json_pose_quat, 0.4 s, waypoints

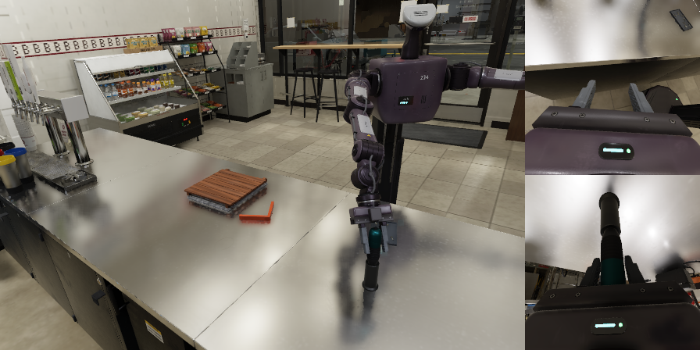R 796 -384 150, 57 2 -82, -3 100 0, 43. L 602 440 152, 27 -67 -69, -83 -52 19, 60. Base. Camera 1544 -710 751, -91 2 -42, 5 100 -6
{"right": {"position": [0.796, -0.384, 0.150], "rotation": [0.298, -0.015, 0.954, 0.003], "gripper": 0.043}, "left": {"position": [0.602, 0.440, 0.152], "rotation": [0.263, 0.822, -0.411, 0.293], "gripper": 0.060}, "base": [0.000, 0.000, 0.000]}

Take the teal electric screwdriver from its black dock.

{"right": {"position": [0.795, -0.384, 0.150], "rotation": [0.301, -0.016, 0.953, 0.004], "gripper": 0.026}}
